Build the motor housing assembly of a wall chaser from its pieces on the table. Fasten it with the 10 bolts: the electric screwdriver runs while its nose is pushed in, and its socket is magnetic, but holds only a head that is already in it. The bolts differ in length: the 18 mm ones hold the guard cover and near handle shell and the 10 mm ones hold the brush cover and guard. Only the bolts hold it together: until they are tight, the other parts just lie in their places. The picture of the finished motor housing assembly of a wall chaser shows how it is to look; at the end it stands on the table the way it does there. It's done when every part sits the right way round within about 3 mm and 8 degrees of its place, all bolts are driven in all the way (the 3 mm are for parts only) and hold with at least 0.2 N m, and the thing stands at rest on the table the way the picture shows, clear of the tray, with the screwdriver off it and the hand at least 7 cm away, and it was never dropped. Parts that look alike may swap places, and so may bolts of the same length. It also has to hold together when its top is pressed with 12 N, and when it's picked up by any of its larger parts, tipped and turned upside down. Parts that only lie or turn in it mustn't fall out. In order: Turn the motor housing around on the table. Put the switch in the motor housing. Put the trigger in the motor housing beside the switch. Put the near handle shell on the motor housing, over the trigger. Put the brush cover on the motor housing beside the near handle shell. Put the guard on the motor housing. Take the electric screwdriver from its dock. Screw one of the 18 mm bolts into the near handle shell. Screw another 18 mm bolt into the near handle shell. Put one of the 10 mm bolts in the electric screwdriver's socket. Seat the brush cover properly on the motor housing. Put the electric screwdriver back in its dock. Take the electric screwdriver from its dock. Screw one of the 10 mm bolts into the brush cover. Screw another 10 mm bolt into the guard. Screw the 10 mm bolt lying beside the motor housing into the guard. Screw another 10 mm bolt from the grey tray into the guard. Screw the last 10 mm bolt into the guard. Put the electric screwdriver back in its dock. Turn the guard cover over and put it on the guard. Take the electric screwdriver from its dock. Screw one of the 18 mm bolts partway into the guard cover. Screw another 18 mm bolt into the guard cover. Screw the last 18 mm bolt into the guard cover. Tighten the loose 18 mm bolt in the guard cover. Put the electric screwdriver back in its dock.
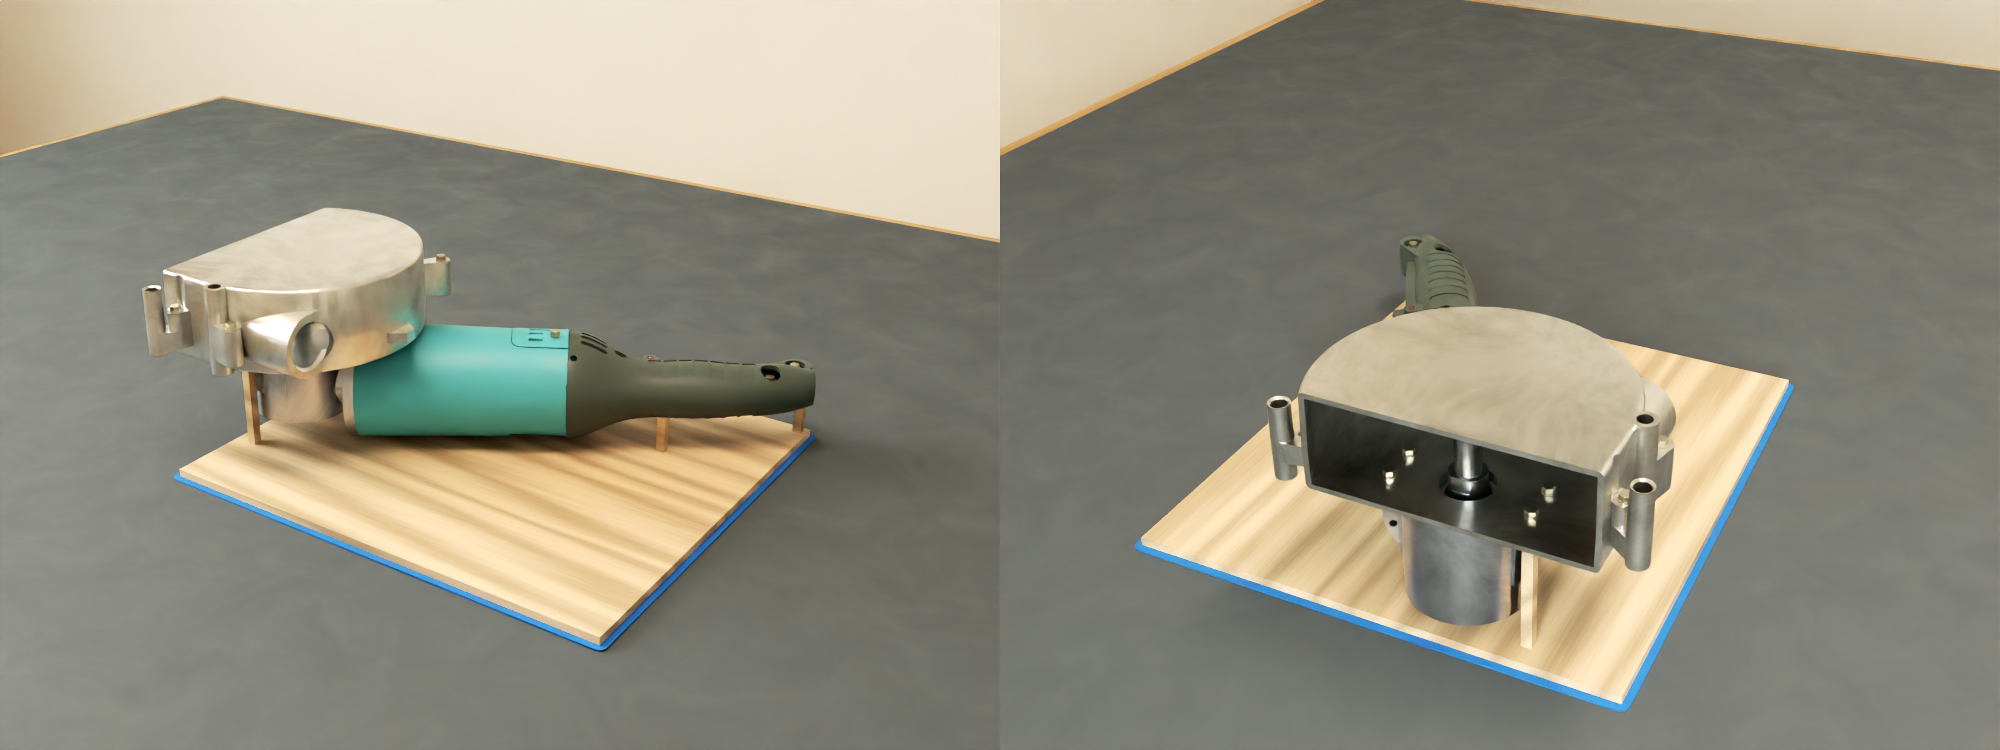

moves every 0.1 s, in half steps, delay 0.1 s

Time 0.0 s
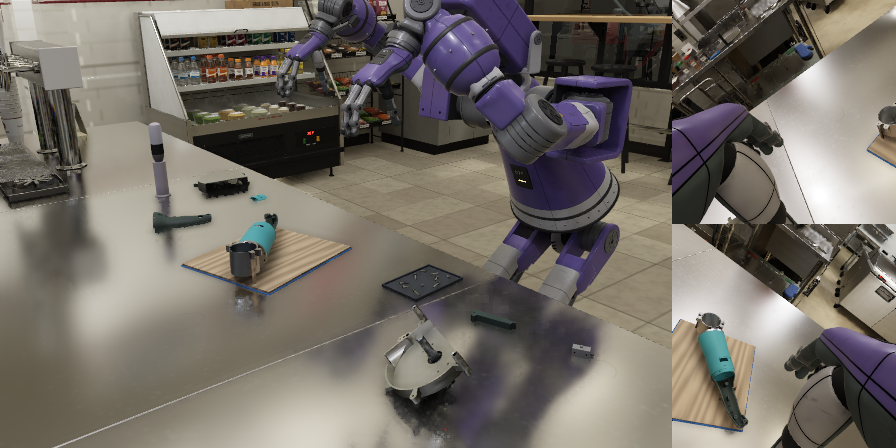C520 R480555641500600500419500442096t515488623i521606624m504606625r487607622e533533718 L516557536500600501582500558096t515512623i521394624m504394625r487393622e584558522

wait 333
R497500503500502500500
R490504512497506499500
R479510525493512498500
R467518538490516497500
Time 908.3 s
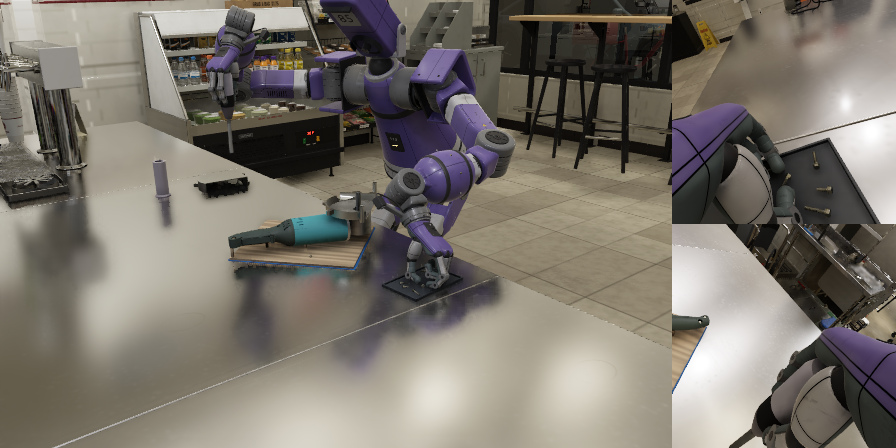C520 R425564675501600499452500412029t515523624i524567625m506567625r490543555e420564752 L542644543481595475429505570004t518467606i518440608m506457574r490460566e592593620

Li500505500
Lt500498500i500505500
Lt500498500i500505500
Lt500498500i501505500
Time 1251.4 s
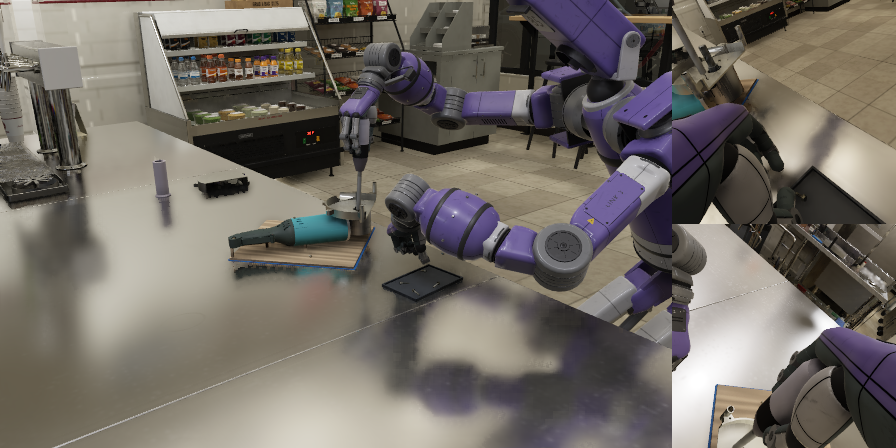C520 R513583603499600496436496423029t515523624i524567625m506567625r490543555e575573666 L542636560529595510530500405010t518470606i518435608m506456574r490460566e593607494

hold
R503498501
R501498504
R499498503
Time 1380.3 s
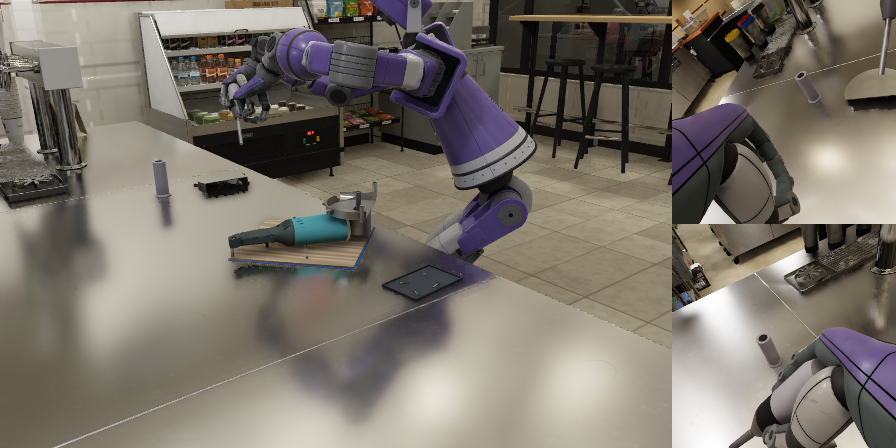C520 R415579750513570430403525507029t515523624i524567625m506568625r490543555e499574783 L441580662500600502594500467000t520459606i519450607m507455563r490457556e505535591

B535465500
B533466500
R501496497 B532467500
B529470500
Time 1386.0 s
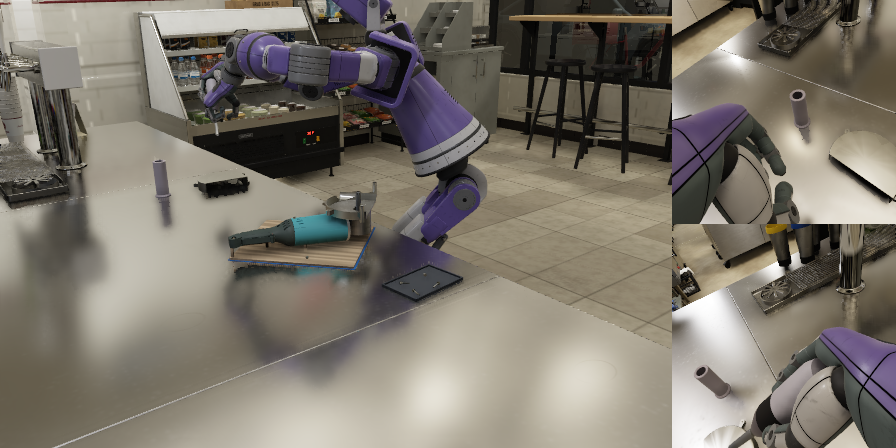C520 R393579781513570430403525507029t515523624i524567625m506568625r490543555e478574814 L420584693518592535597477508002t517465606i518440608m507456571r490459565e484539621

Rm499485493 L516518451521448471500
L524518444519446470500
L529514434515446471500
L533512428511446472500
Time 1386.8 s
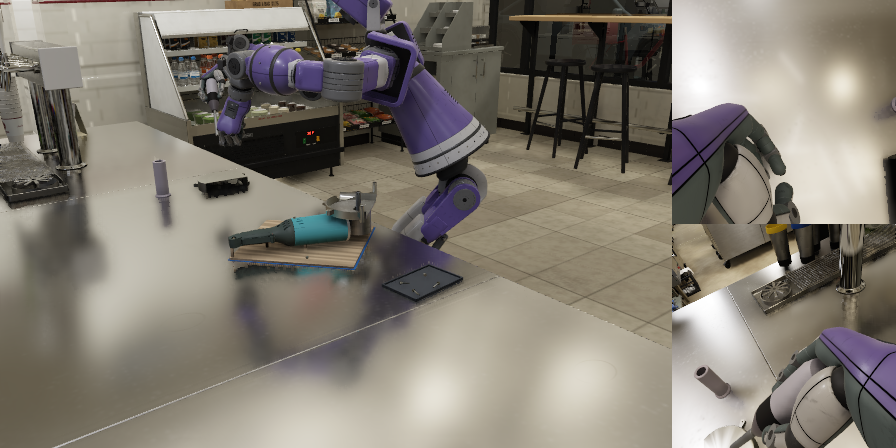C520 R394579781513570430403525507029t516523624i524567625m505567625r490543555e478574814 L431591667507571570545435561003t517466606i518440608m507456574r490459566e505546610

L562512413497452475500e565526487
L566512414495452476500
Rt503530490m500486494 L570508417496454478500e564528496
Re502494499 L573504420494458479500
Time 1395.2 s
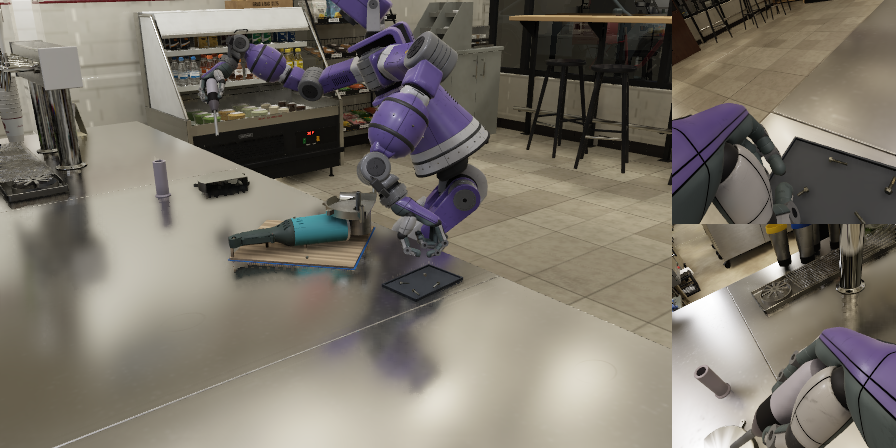C520 R394579781513570430403525507029t515523624i523567625m506568625r490543555e477574814 L544635559499595469400499500003t517466606i518440608m507456574r490459566e553536612

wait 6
Rt503530490
hold
hold
hold
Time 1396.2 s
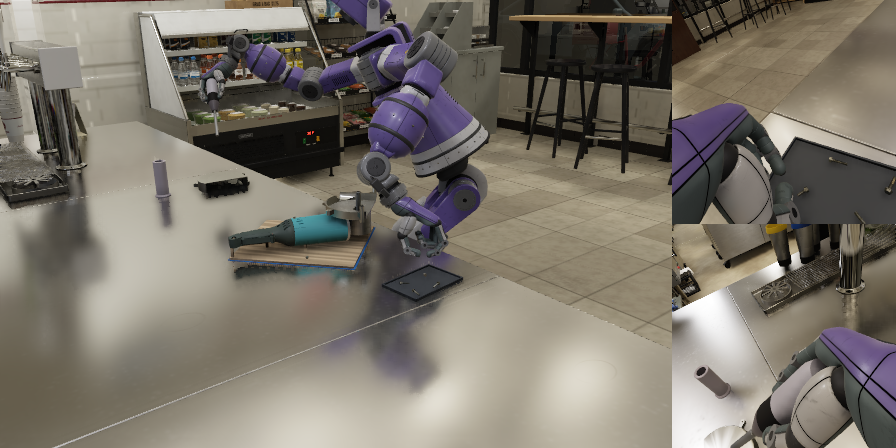C520 R394579781513570430403525507029t515523624i523567625m505568625r490543555e477574814 L544635559499595469400499500003t517466606i518440608m507456574r490459566e553536612

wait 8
Rm500486495
hold
hold
hold
hold
hold
hold
hold
Rt503530490
hold
hold
hold
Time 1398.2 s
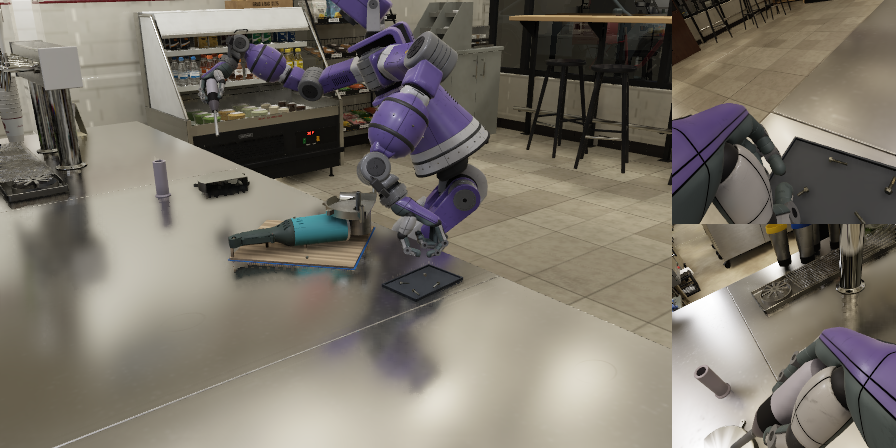C520 R394579781513570430403525507029t514523624i523567625m505568625r490543555e477574814 L544635559499595469400499500003t517466606i518440608m507456574r490459566e553536612

hold
hold
hold
hold
hold
hold
hold
hold
hold
hold
hold
hold
Rt504530490
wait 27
Rt505530490
hold
hold
hold
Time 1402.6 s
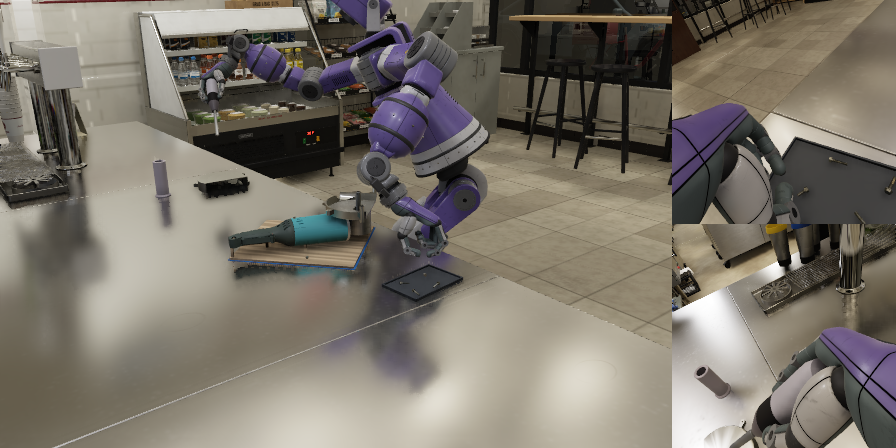C520 R394579781513570430403525507029t515523624i523567625m505568625r490543555e477574814 L544635559499595469400499500003t517466606i518440608m507456574r490459566e553536612

Rt503530490
hold
hold
hold
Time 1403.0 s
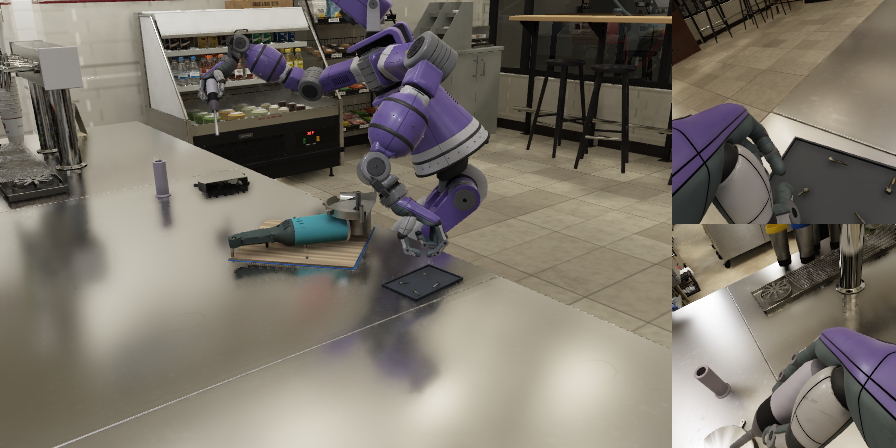C520 R394579781513570430403525507029t515523624i523567625m505568625r490543555e477574814 L544635559499595469400499500003t517466606i518440608m507456574r490459566e553536612

hold
hold
hold
hold
hold
hold
hold
hold
hold
hold
hold
hold
hold
hold
hold
hold
Rt503530490
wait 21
L500494500t500501500
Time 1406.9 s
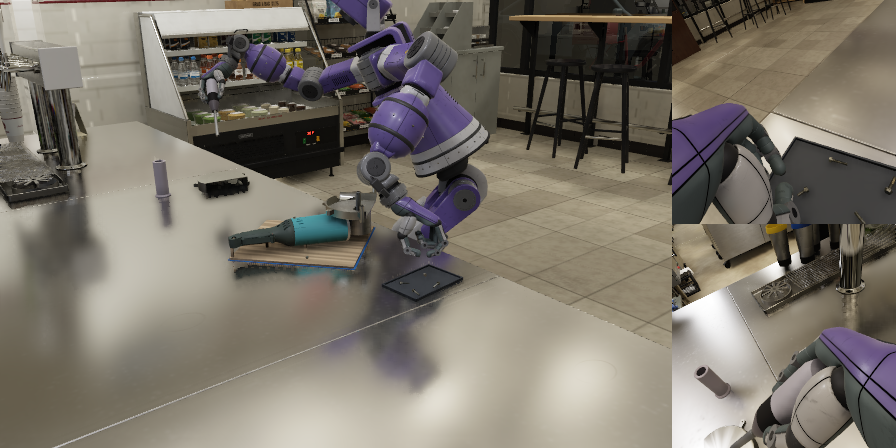C520 R394579781513570430403525507029t515523624i523567625m505568625r490543555e477574814 L544635559499595469400499500003t517466606i518440608m507456574r490459566e553536612

L501476497
L501454497
L497432499500504500500
L489414500500512500500
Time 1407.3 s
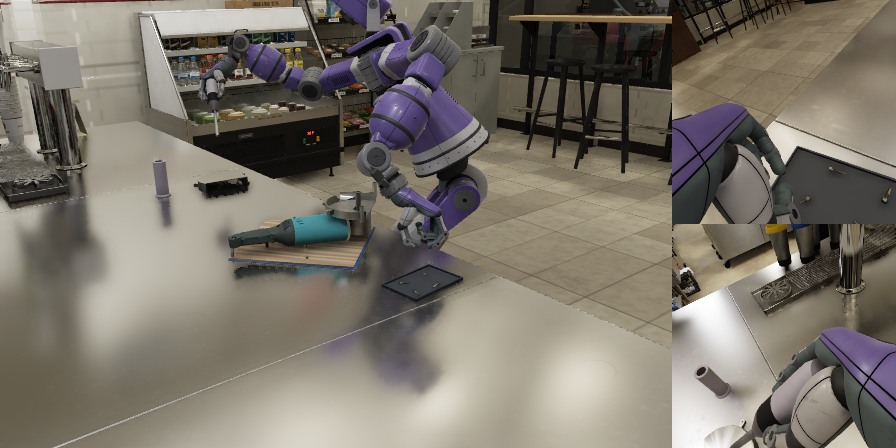C520 R394579781513570430403525507029t515523624i523567625m505568625r490543555e477574814 L544628559499595469400499501003t517467606i518440608m507456574r490459566e554533613

L476408498500522500500
L464408496500530500500
L459410494500536500500
Rm500486494 L457414494500538500500
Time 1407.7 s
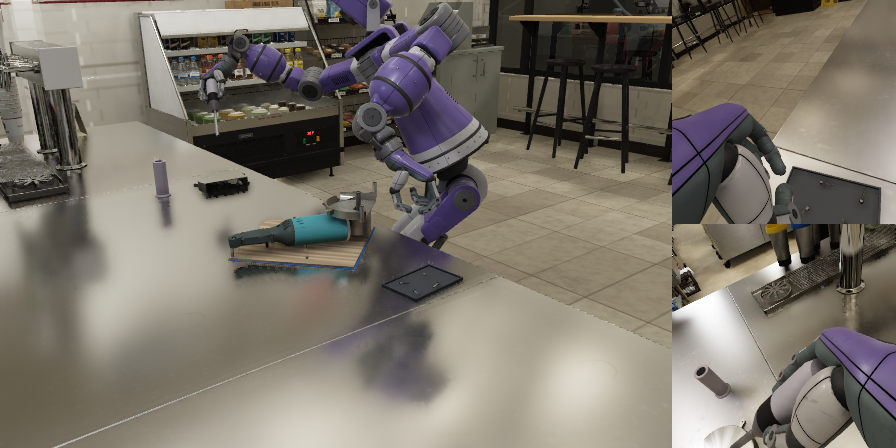C520 R394579781513570430403525507029t515523624i523567625m505568625r490543555e477574814 L538608558494595470402500519003t517467606i518440608m507456574r490459566e560521619

L456414497500540500500e524462530
L462426501501536502500
L470442500501528502500
L477458500500518500500
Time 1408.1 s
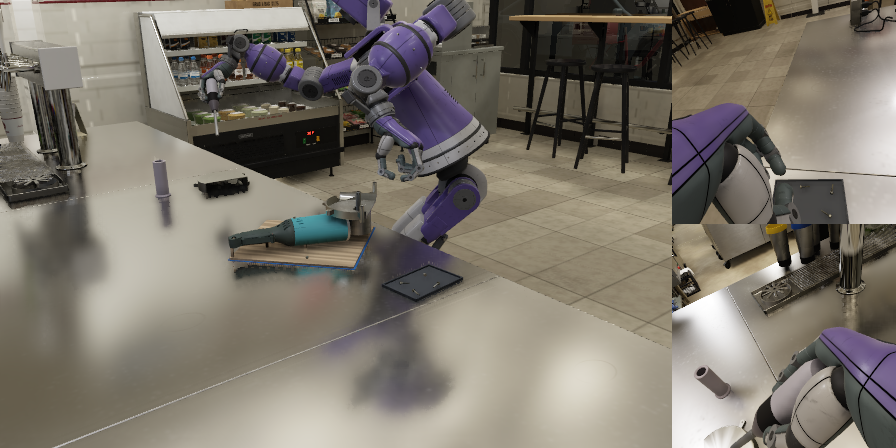C520 R394579781513570430403525507029t515523624i523567625m505568625r490543555e478574814 L529590558485595473411499545003t517467606i518440608m507456574r490459566e564513625

L487480500500508500500
hold
hold
hold
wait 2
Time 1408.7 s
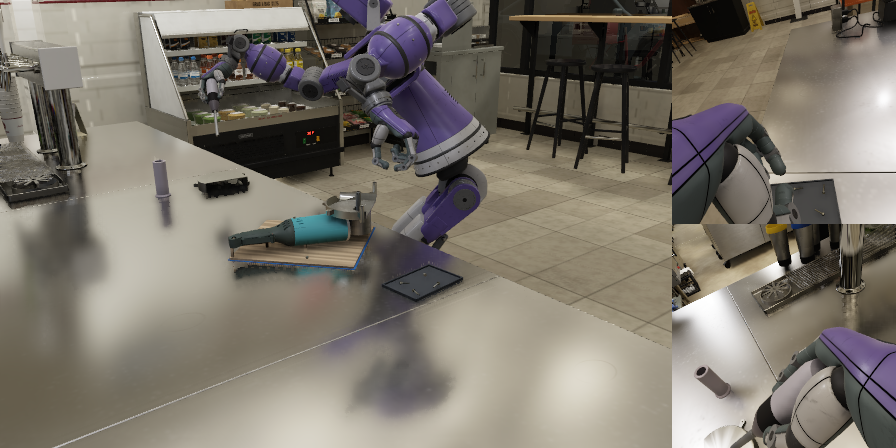C520 R394579781513570430403525507029t515523624i523567625m505568625r490543555e478574814 L527586558484595474414499550003t517467606i518440608m507456574r490459566e565510627

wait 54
L499500498500502500500
L490500497500506500500
L473500495501510497500e490508489
L449500493500518494500e480514480
L424500491501528491500e471520472
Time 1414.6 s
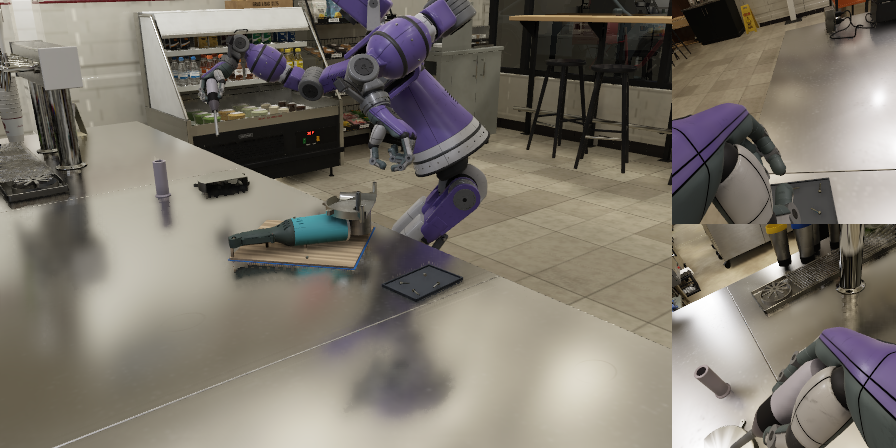C520 R394579781513570430403525507029t515523624i523567625m505568625r490543555e478574814 L524586557484595474416500554003t517467606i518440608m507456574r490459566e564511626

L405500492500536489500e460524466
L385500495500542489500e450528463
L365498503500548487500e440536458
L351498512499550485500e432542459
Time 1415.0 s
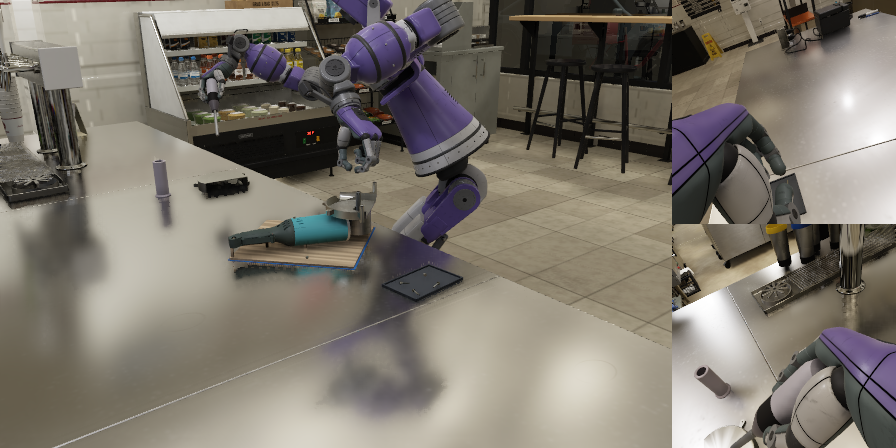C520 R394579781513570430403525507029t515523624i523567625m505568625r490543555e478574814 L504586556485597479432505574003t517467606i518440608m507456574r490459566e556516619

L342496522497554486500e424548462
L338496534498556488500e419552466
L333492549498556490500e411558471
L335490561497554491500
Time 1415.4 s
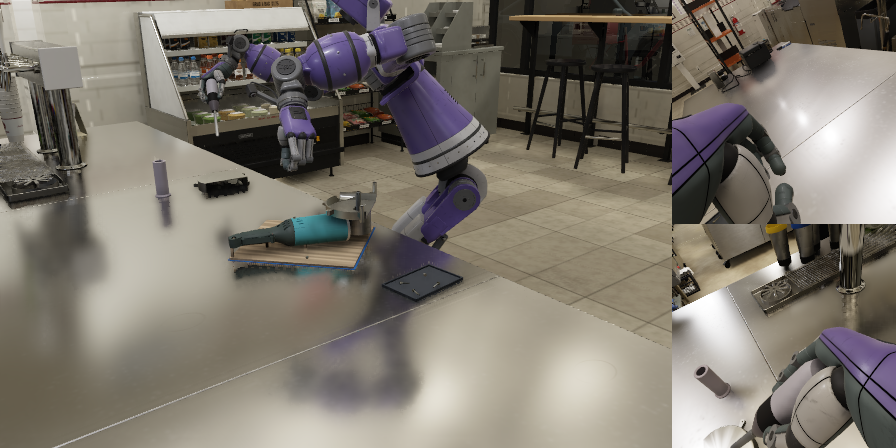C520 R394579781513570430403525507029t515523624i523567625m505568625r490543555e478574814 L470585561489598484468512594003t517467606i518440608m507456574r490459566e539526611

L343490570497552491500
L350488578497552492500
L365488584498548494500
L380488585500544494500
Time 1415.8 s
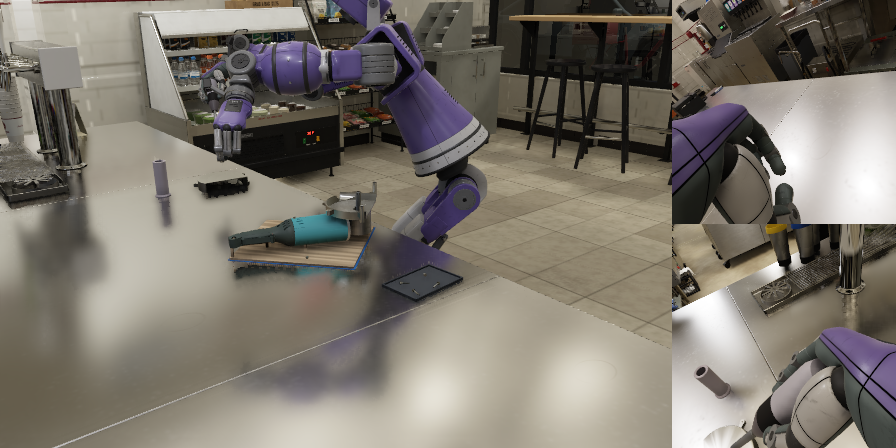C520 R393579781513570430403525507029t515523624i523567625m505568625r490543555e478574814 L435583575491599487508514599003t517467606i518440608m507456574r490459566e518540608

L395490585502540495500
L413494581502536495500
L426498578504532494500e428552535
L437500572506528493500e433552539
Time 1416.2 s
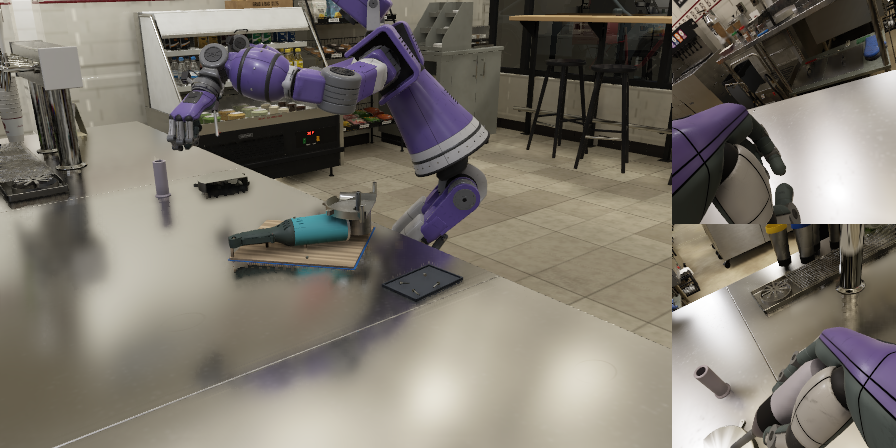C520 R393579781513570430403525507029t515523624i523567625m505568625r490543555e478574814 L412581594493599491538511592003t517467606i518440608m507456574r490459566e498553613

L449506565506524493500e442546540
L460506559506522493500e452538537
L471508549506518493500e461530533
L477508541505516496500e469526531
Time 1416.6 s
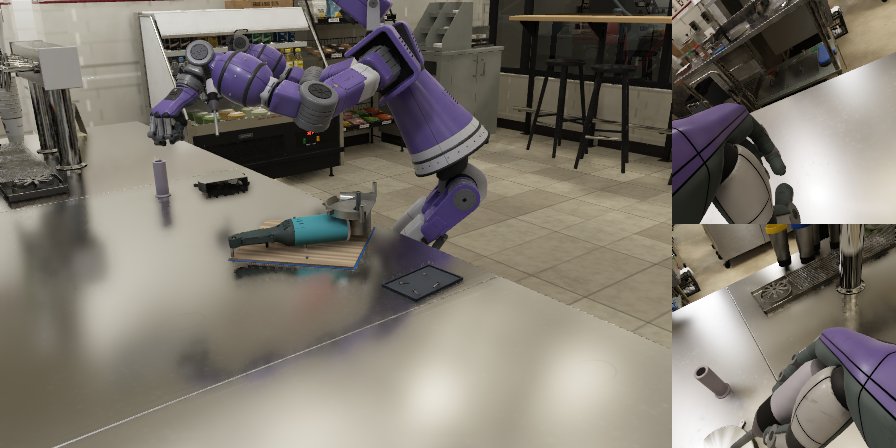C520 R393579781513570430403525507029t515523624i523567625m505568625r490543555e478574814 L400582608497600497556504583003t517467606i518440608m507456574r490459566e485563621

L484506531503512497500
L490506521503506497500
L495502510502504499500e491508510
hold
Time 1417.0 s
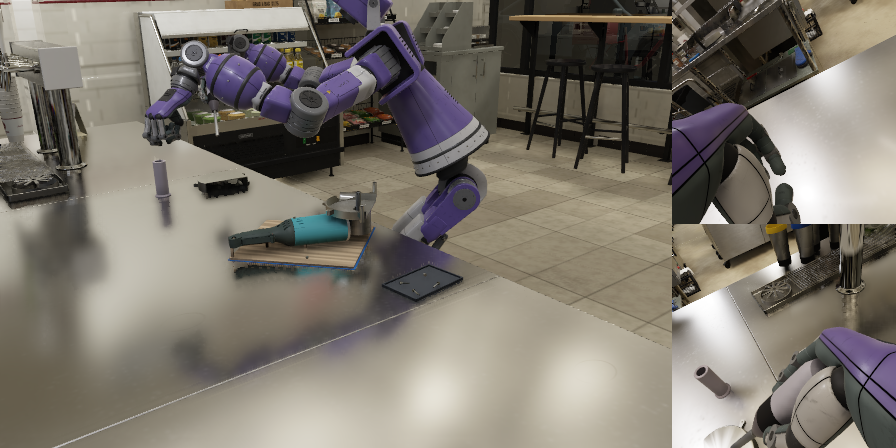C520 R393579781513570430403525507029t515523624i523567625m505568625r490543555e478574814 L396583616500600500563500578003t517467606i518440608m507456574r490459566e480567626

L500500500500500500500
hold
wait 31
B500500501
B500500505
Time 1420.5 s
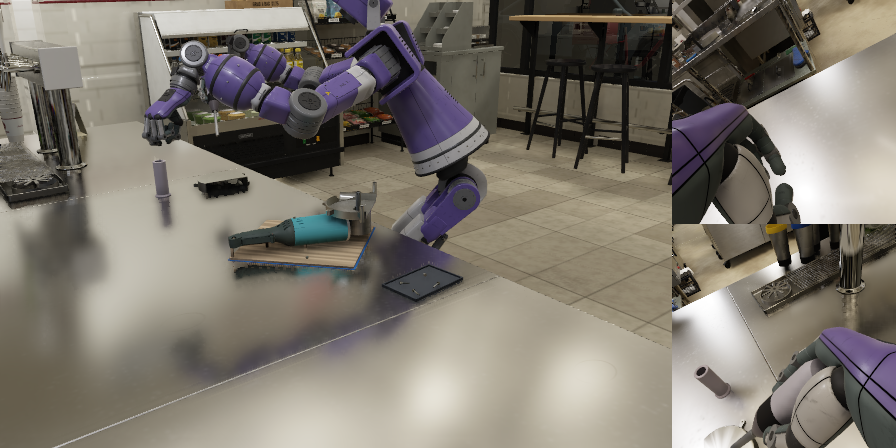C520 R394579781513570430403525507029t515523624i523567625m505568625r490543555e478574814 L396583616500600500563500577003t517467606i518440608m507456574r490459566e479568627

B500500513
B500500523
B500500533
B500500542
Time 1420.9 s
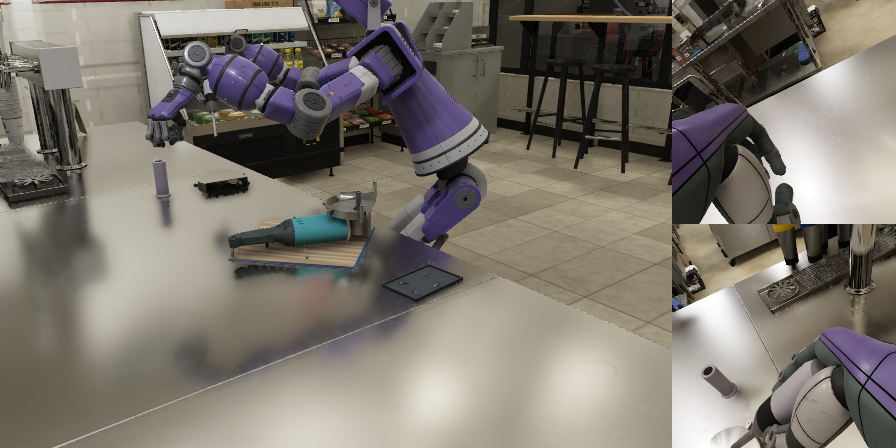C520 R392579775515570430403525504029t515523624i523567625m505568625r490543555e475574811 L400583610500600500561500580003t517467606i518440608m507456574r490459566e483568624

B500500549
B500500557
B500500563
B500500569
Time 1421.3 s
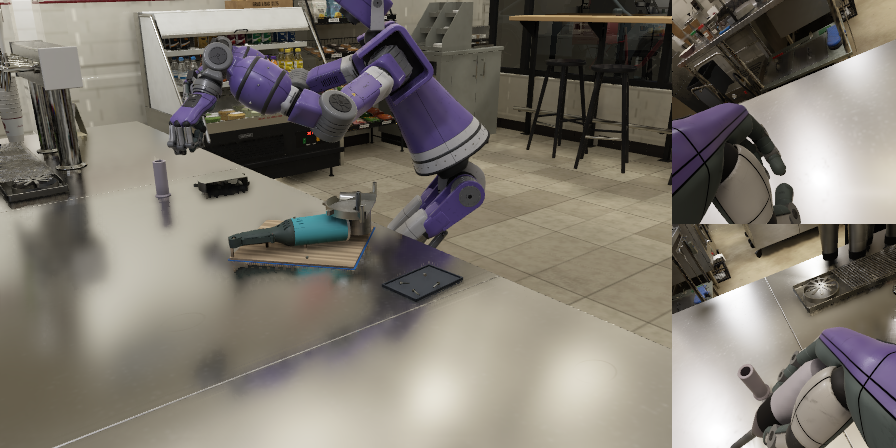C520 R387579751525570433404525490029t515523624i523567625m505568625r490543555e464574799 L419583589500600500548500587003t517467606i518440608m507456574r490459566e499568615

B500500572
B500500575
B500500579
B500500581
